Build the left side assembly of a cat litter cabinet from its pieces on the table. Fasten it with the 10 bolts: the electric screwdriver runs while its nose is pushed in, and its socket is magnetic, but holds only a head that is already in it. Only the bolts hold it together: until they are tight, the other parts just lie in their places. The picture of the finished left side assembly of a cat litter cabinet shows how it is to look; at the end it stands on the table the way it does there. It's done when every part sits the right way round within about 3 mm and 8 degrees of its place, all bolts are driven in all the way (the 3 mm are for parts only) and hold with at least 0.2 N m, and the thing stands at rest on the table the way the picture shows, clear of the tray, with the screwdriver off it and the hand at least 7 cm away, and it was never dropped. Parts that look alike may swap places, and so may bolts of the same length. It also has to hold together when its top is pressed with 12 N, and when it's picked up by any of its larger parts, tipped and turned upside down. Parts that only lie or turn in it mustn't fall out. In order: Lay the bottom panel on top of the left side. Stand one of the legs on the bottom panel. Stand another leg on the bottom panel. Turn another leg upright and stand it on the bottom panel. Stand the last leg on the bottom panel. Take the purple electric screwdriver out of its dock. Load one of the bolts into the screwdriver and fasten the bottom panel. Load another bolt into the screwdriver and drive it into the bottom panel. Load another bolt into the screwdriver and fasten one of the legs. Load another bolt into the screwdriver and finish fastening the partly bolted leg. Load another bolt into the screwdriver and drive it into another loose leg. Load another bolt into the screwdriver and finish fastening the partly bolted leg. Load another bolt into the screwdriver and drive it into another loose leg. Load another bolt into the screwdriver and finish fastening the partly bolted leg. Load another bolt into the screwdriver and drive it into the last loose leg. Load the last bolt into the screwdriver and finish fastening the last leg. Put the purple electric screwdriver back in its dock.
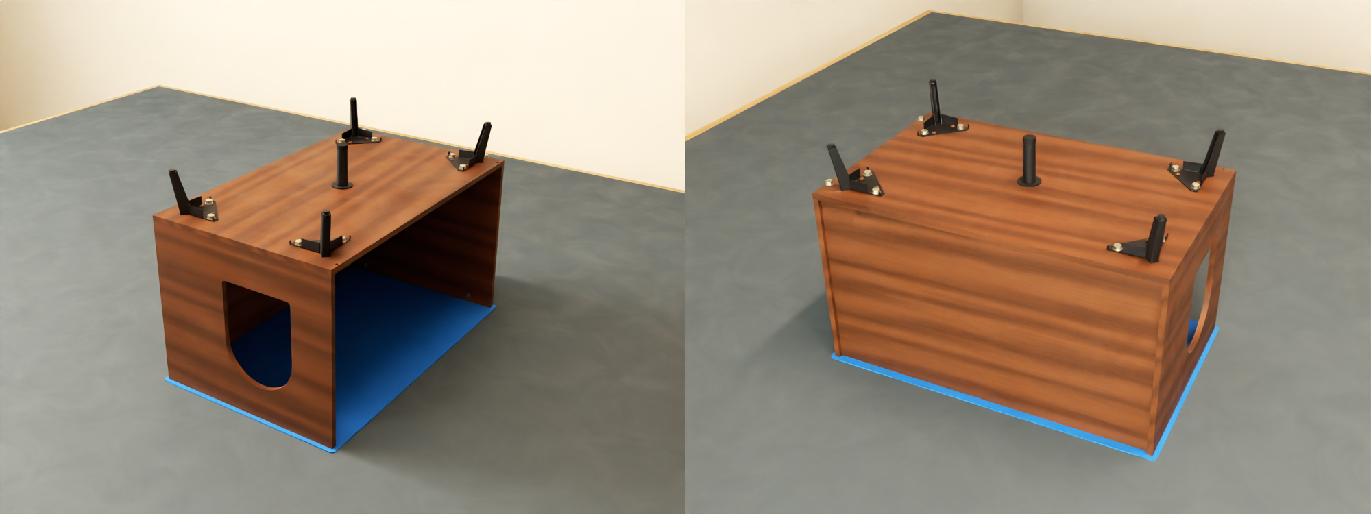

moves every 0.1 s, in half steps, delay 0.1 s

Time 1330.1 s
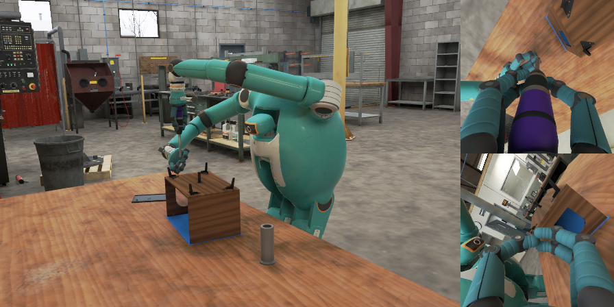C512 R446594668538501407446582479000t500496628i512504629m488504630e464563777 L443556668496600503469502405021t500519644i512480646m488483646e505505621

R500500500499500498500t500503498m500497498
hold
hold
hold
hold
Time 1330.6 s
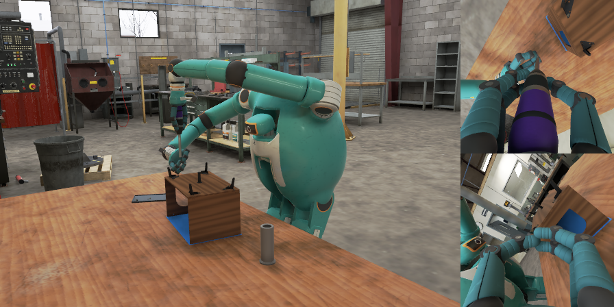C512 R446594667537500407446582478000t500496628i512504630m488504630e465564777 L443557668496600503469502405021t500519644i512480646m488483646e505505621

hold
hold
hold
hold
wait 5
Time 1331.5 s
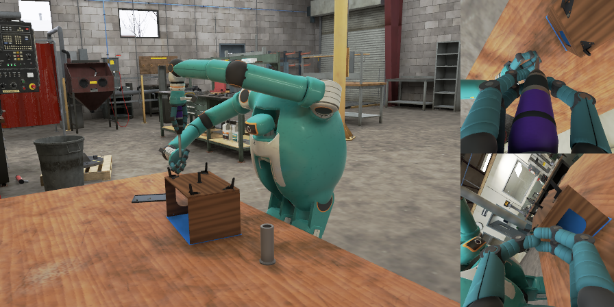C512 R446594667538500407447582478000t500496628i512503630m488504630e465564777 L443557668497600503469502405021t500519644i512480646m488483646e505505621

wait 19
Li500526489
hold
hold
hold
hold
hold
hold
hold
hold
hold
hold
hold
hold
hold
hold
hold
L503498501
L504500499
L506504498
L506506498
L504504499
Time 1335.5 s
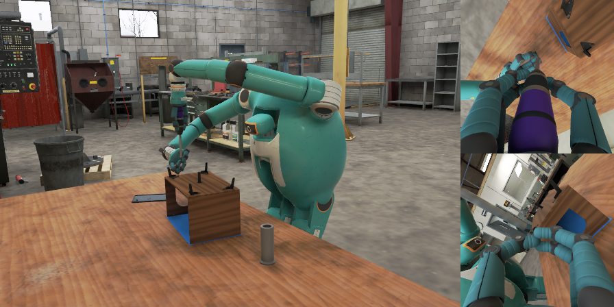C512 R446594668538500407447582478000t500496628i512503630m488504630e465564777 L444557668496600503469502405021t500519644i512480646m488483646e505505620

L502502499
hold
hold
hold
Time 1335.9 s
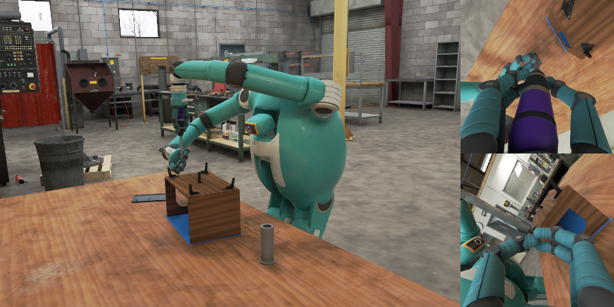C512 R446594667538500407447582478000t500496628i512503630m488504630e465564777 L445558668496600503469502405021t500519644i512480646m488483646e505506619

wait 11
L500500500
L498502501499500498500
L498504501
L501504502
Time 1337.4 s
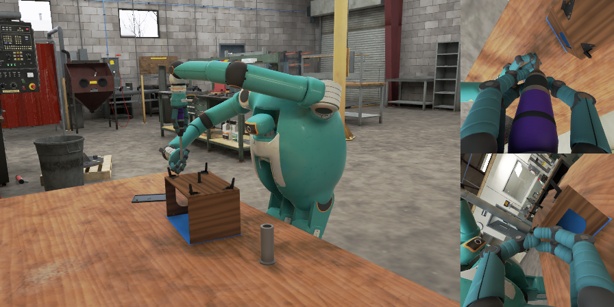C512 R446594667538500407447582478000t500496628i512503630m488504630e465564777 L444559668497600503469502405021t500519644i512480646m488483646e504506620

L501502502500514500500
L500500500500536500500
L501498502500550500500
L501498502500554500500
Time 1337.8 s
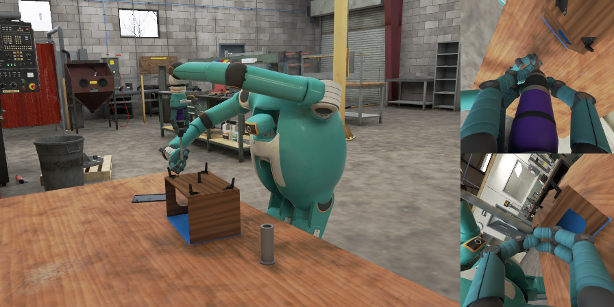C512 R446594667538500407447582478000t500496628i512503630m488504630e465564777 L444559668498600503453502412021t500519644i512480646m488483646e504507620

L501498502500554500500
L500498500500554500500
L500498500500554500500
L500498500500554500500
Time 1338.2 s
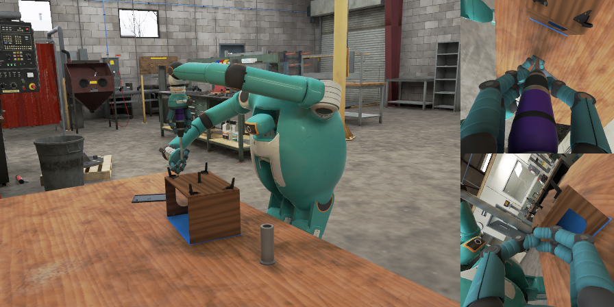C512 R446594668537500407447582478000t500496628i512503630m488504630e465564777 L445559668499600503422501437021t500519644i512480646m488483646e504508620

L502498499500554500500i500526488
L503498501500556500500
L501498502500554500500
Rm500497499 L501498502500554500500
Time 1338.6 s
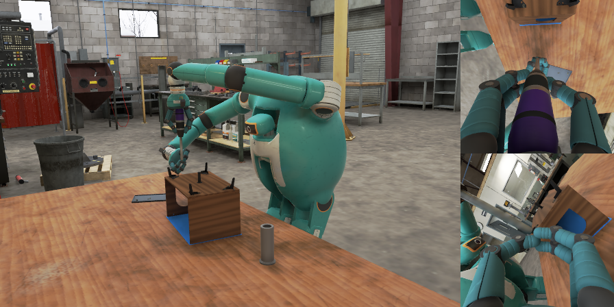C512 R446594667538500407447582478000t500496628i512503630m488504630e465564777 L445559668500600504404501474021t500519644i512481646m488483646e504509621

L501498502500554500500
L500500500500556500500
Rt500503499 L500500500500554500500
L502498499500554500500
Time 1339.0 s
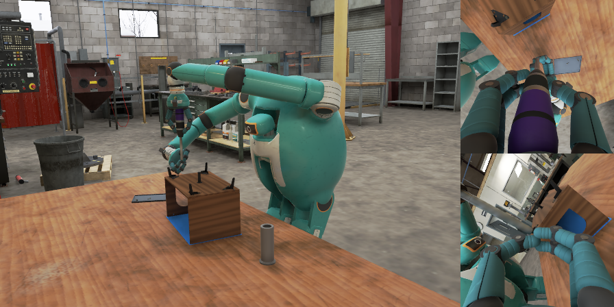C512 R446594668537500407447582478000t500496628i512503630m488504630e465564777 L445560668502600503401502514021t500519644i512480646m488483646e503510622

L503498501500554500500
Rt500502499 L501498502500554500500
Ri500498499m500498499 L501498502500540500500
L501498502500520500500
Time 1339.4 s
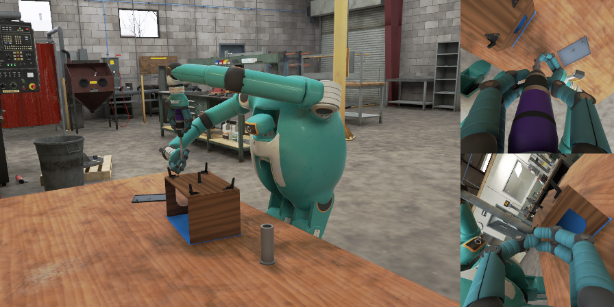C512 R446594667538500407447582478000t500496628i512503630m488504630e465564777 L445560668503600502414502550021t500519644i512480646m488483646e503510623

hold
L500496500
L500494500
L500494500
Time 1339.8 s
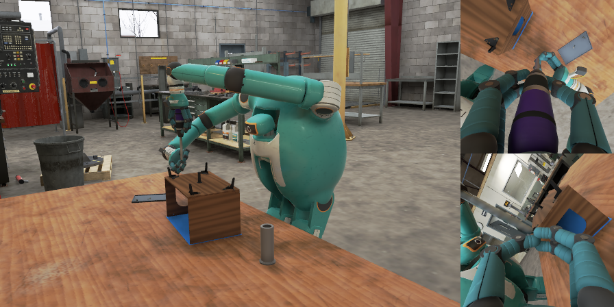C512 R446594668537500407447582478000t500496628i512503630m488504630e465564777 L445559668503600502416502555021t500519644i512480646m488483646e503510624

hold
hold
L500496500
hold
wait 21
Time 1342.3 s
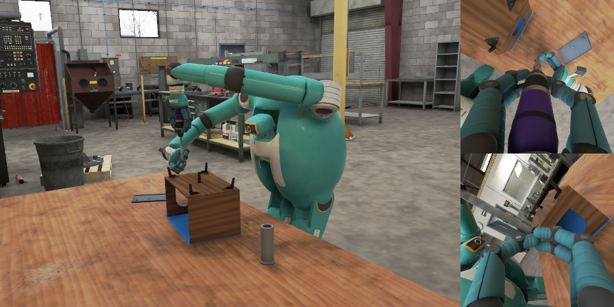C512 R446594668538500407447582478000t500496628i512503630m488504630e465564777 L445559668503600502416502555021t500519644i512480646m488483646e503510624

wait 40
Rt500500499i500500499m500500499
Rt500495501i500505500m500504500
Rt500492501i500508500m500507500
Ri500508501
Ri500505501
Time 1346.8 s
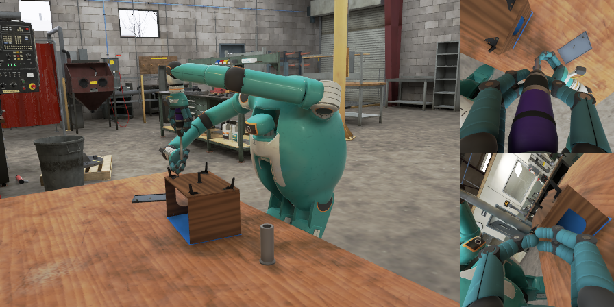C512 R446594668537500407447582478000t500492629i512507630m488507630e465564777 L445559669503600502416502555021t500519644i512480646m488483646e503510624

hold
Rt500499500
hold
Rm500501500
L500496500
L500486500
L500476500
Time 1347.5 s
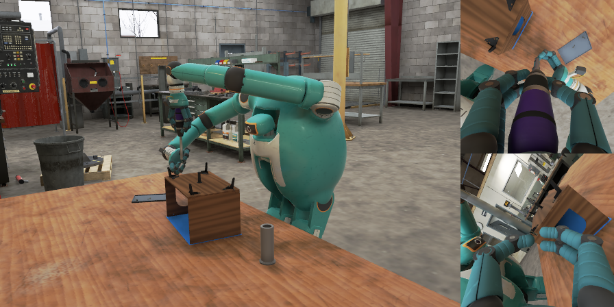C512 R446594668538500407447582478007t500487629i512512631m488511630e465564777 L445559668503600502416502555021t500519644i512480646m488483646e503510624

L500468500
L502466499
L505474497500494500500
L509484492500484500500
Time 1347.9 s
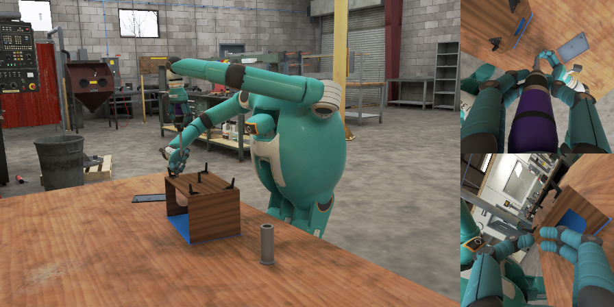C512 R446594668538500407447582478007t500487629i512512631m488512630e465564777 L445553668503600502416502555021t500519644i512480646m488483646e504507625

R496500512 L513494487500476500500
R489500526503500498500e499482510 L516496480500468500500
R480504539511500488500 L517498479500464500500
R474506545522502476500 L517498479500464500500
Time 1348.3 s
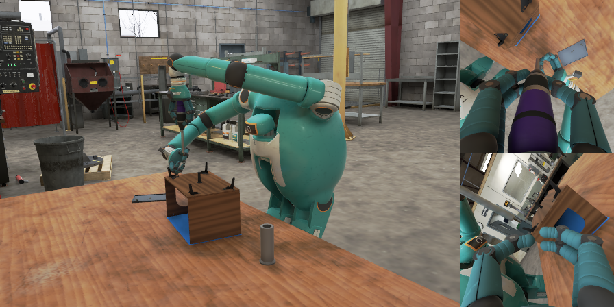C512 R445594670537500407447582479007t500487629i512512631m488512630e465562778 L448551666503600503408501540021t500519644i512480646m488483646e505506619

R471510536538506459500 L520500480500464500500
R470512520549510444500 L520498480500464500500
R470514510552516437500 L519498478501464497500e506502465
R474514507554520436500 L518498476501462497500
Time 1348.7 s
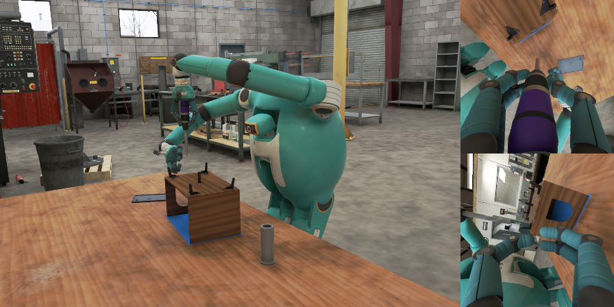C512 R439596677536514408473596504007t500487629i512512631m488512630e463553780 L452551661501600503401501514021t500519644i512480646m488483646e506504610

R476516506555526438500 L516498477500464500500
R474514507555530438500 L517496479500464500500
R474514507553534439500e484446486 L520496480500464500500
R474514507552538440500 L520498480500464500500
